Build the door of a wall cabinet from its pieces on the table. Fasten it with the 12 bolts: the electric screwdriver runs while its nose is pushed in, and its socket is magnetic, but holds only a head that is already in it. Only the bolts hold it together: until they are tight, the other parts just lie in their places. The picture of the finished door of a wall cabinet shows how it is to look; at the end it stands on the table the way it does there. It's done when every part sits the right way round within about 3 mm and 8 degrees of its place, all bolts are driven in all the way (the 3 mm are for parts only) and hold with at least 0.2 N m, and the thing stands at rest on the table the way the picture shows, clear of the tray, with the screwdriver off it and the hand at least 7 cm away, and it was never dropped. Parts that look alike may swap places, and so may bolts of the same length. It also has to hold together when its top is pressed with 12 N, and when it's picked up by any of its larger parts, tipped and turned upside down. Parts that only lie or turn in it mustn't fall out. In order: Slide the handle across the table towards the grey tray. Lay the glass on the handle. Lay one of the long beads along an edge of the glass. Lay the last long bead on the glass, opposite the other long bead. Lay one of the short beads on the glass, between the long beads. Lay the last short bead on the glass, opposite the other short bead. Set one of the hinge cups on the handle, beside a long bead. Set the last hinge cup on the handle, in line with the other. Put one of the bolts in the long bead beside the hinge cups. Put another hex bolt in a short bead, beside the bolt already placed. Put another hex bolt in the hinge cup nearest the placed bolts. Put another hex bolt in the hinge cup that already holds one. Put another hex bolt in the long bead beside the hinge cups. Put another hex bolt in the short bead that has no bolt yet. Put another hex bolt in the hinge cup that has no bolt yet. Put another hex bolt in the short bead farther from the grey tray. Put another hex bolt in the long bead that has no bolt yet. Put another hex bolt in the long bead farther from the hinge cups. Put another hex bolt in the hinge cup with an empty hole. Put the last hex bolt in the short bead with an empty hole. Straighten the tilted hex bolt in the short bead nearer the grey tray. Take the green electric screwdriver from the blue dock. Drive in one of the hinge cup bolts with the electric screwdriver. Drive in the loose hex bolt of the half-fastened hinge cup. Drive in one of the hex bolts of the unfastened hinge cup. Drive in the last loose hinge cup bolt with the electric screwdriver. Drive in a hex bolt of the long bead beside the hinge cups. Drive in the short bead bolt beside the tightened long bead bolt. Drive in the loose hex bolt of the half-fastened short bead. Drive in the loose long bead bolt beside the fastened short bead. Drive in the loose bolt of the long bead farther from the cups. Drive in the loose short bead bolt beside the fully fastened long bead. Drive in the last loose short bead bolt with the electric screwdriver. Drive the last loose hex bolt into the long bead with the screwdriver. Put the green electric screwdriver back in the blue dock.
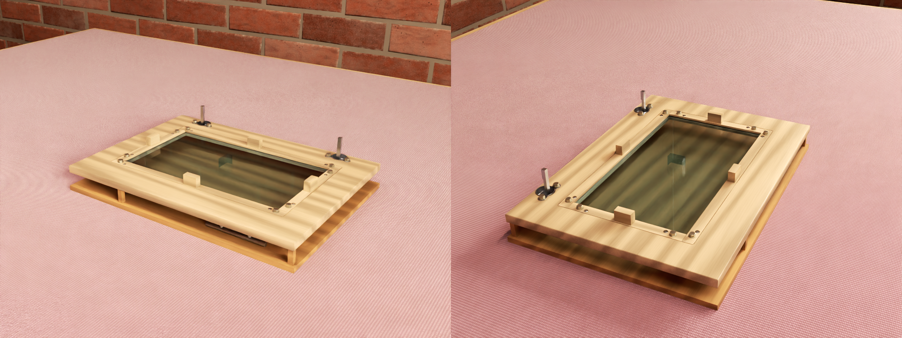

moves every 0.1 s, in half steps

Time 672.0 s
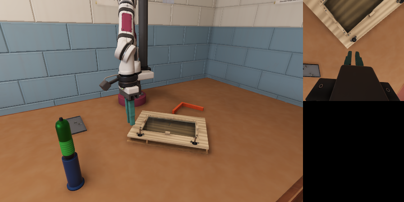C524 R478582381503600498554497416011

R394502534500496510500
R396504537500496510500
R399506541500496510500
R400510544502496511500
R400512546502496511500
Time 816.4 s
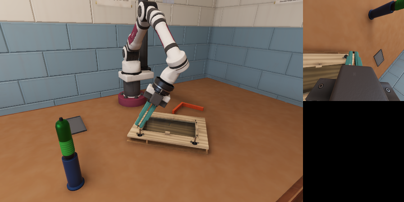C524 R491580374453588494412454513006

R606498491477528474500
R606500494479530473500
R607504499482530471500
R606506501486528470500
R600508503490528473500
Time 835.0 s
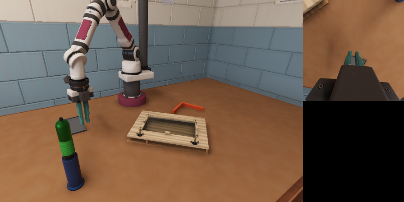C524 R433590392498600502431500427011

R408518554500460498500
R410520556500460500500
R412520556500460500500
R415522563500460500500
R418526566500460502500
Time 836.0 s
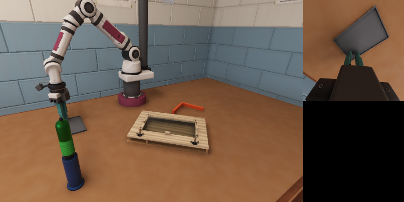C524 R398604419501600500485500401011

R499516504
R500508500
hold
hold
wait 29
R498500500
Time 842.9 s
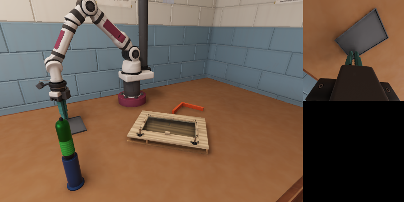C524 R398602419500600500486500401006

R514512501
R504520501
R500518500
R498510498
hold
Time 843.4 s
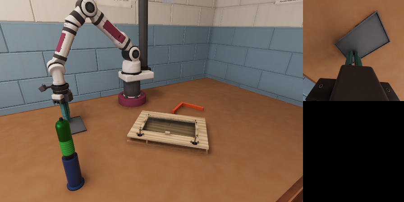C524 R401605419500600500486500401006

hold
hold
hold
hold
hold
R502502500
R502504500
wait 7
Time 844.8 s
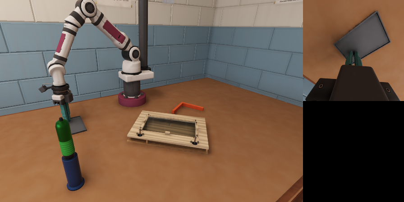C524 R401605419500600500486500401006

R500500498500500500514
R500500498500500500506
R500500500
hold
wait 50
R500494500
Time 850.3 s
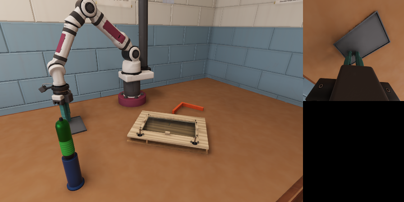C524 R401605419500600500486500401012

R500480500
R498462502500504498500
R493448503499516496500
R491444504498528491500
R487450503496534489500
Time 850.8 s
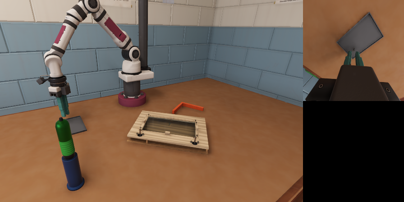C524 R400595419503600499475499403012

R487466503496530489500
R491492502498518491500
R496510501501508496500
R498510500
hold
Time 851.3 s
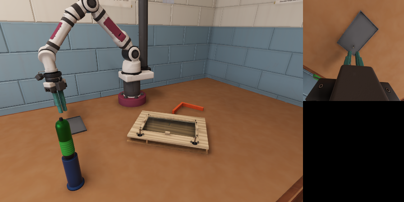C524 R397592420508600496461500408012

hold
hold
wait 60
R500508500500502500500
R500520500500506500500
R502534500500508500500
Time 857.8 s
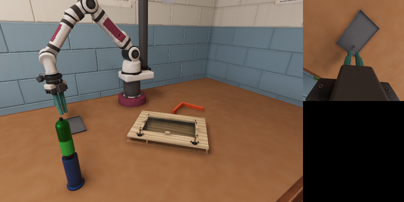C524 R398595420508600496458500409012

R502542500500510500500
R502542500500510500500
R500534500500508500500
R500526500500506500500
R500520500
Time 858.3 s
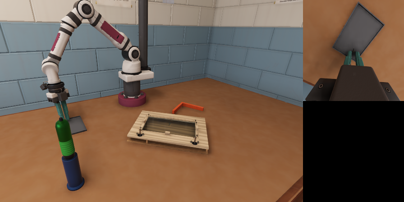C524 R398605420508600496452501412012

R502510500
hold
R500500498
hold
R500500500
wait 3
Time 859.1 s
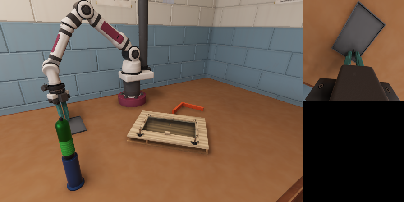C524 R398605420508600496452500412012

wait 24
R500500500500502500488
hold
hold
hold
hold
hold
hold
hold
hold
hold
hold
hold
hold
hold
R502490500
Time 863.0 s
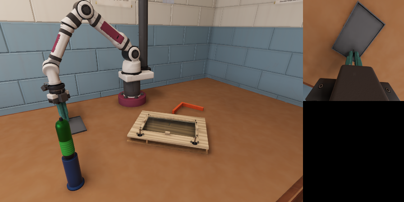C524 R398605420508600496451500413006

R504472499500502500500
R524462491501514494500
R551462482501532486500
R572470479505544479500
R585476478508550475500
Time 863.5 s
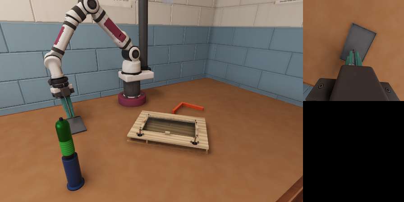C524 R409597416516599495431508428006

R591482479510552472500
R588484480513554470500
R587486486517552471500
R590486491519552469500
R588488493521550470500
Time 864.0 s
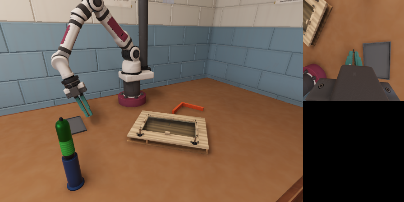C524 R430593412535593495412532465006

R585490496525548471500
R584490498527548469500
R582490501529548470500
R579492503533546470500
R573492504535542471500
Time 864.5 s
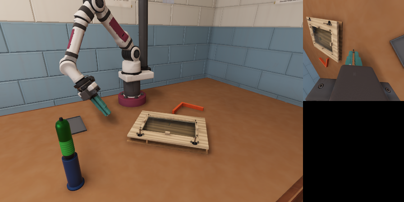C524 R452591412556583498418556515006

R570492507537540471500
R568494509537540473500
R567494511539540474500
R565494512543538473500
R563494512545534473500
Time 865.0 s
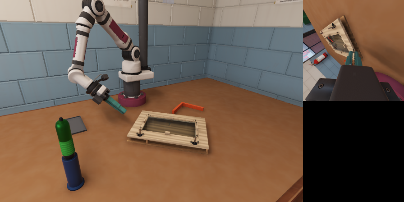C524 R471589414576565501450557564006

R561496513545532473500
R558498515546532475500
R556500516548532476500
R554500516550528476500
R551500517550526476500
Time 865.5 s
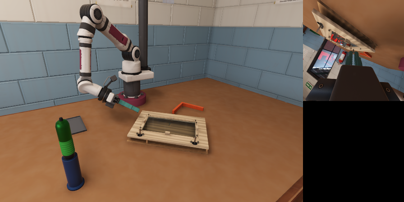C524 R486588418589546503482529594006

R546504516549524480500
R542508515547522482500
R532514513538516486500
R519520508523512491500
R509522506511506496500
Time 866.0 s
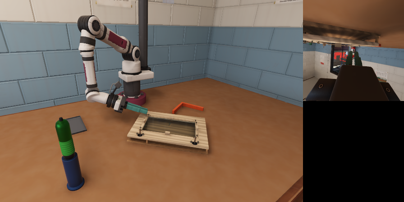C524 R495592422595533502499499600006

R502520502504502499500
R500514500
hold
hold
hold
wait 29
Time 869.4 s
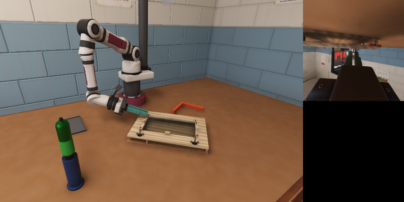C524 R495594422595533502499498600006

R500504500
R500506500
R500506500
hold
hold
hold
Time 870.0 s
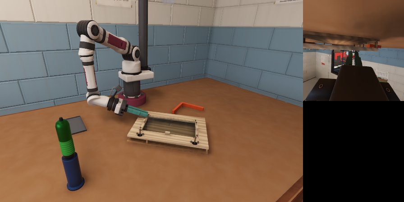C524 R495595422595533502499498600006

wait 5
R500502500
R498504500
R498506500
R500506500
hold
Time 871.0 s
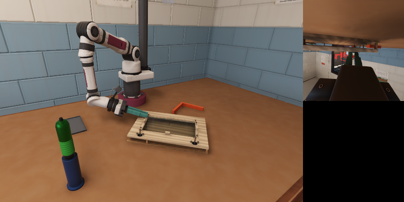C524 R495596422595532502499498600006

hold
hold
hold
hold
R500500498
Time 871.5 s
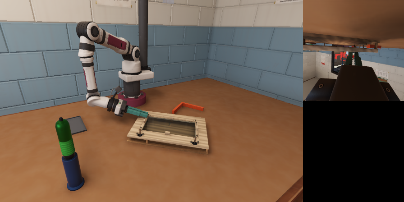C524 R495596422595532502499498600006

hold
R500502500
hold
hold
hold
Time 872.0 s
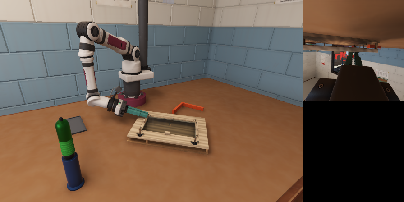C524 R495596422595532502499498600006

hold
hold
hold
hold
R498500500
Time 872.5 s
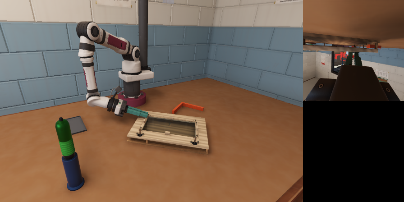C524 R495596422595532502499498600006

R498498502
hold
R500500502
R500502500
R500502498
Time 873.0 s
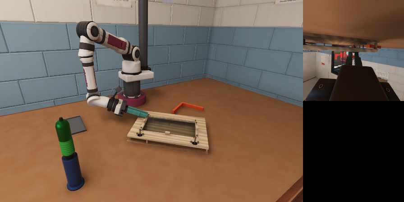C524 R495596422595532502499498600006

hold
R502502500
R500502500
R498502500
hold
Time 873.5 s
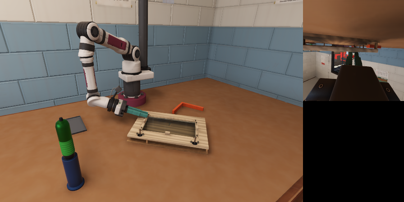C524 R495596422595532502499498600006

R500502500
hold
hold
hold
hold
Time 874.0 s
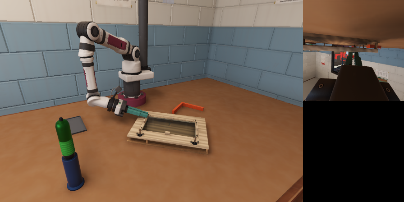C524 R495596422595532502499498600006

hold
hold
R500502500500500500514
R500502500500500500506
hold
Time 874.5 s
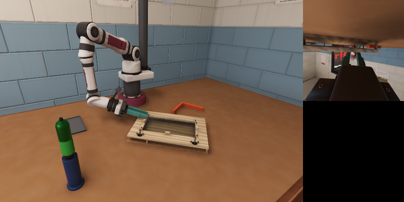C524 R495596422595532502499498600020

hold
R500498500
hold
hold
hold
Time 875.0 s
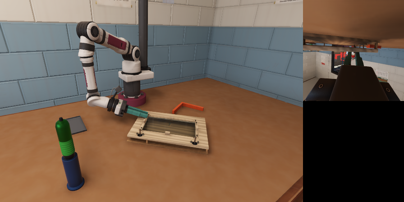C524 R495596422595532502499498600012

hold
hold
hold
hold
hold
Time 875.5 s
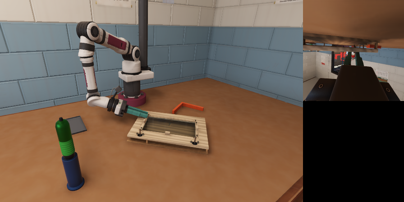C524 R495596422595532502499498600012

hold
hold
hold
hold
hold
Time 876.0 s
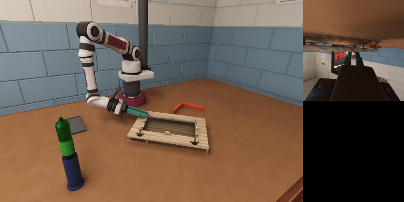C524 R495596422595532502499498600012

hold
hold
hold
hold
hold
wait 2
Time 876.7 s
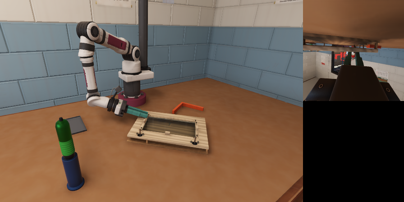C524 R495596422595532502499498600012

hold
hold
hold
hold
hold
